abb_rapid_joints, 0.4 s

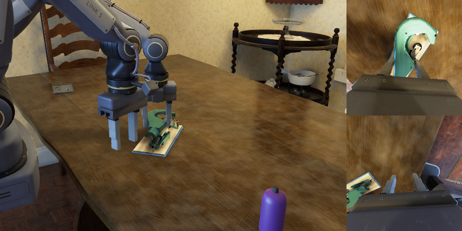R joints 6 8 -1 126 -27 47 82, 334 -272 121, 0 0 -100, -94 -35 0, 46. L joints -37 66 -12 65 -7 60 100, 527 -85 57, -1 -1 -100, 91 -42 0, 56. Torso joints 455. Base. Camera -16 -1023 511, 50 78 -37, 84 -54 1
T_ROB_R: MoveAbsJ [5.6,8.5,-1.0,125.7,-27.2,46.9,82.2], vmax, fine, tool0;
T_ROB_R: g_MoveTo 45.8;
T_ROB_L: MoveAbsJ [-37.5,66.3,-12.4,65.3,-6.6,59.6,99.8], vmax, fine, tool0;
T_ROB_L: g_MoveTo 56.1;
Set_torso [454.9];
Set_base [0.0,0.0,0.0];

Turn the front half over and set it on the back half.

T_ROB_L: MoveAbsJ [-37.4,67.1,-12.4,64.0,-6.6,60.2,99.8], vmax, fine, tool0;
T_ROB_L: g_MoveTo 46.1;
